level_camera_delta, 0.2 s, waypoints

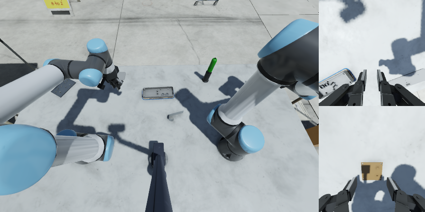R 655 779 537, 0 100 -1, -57 -1 -82, 66. L -257 684 489, 0 100 0, -90 0 44, 24. Camera 845, 0 89 46, 100 0 0

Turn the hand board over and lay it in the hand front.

R500505500500500500500 L500500500
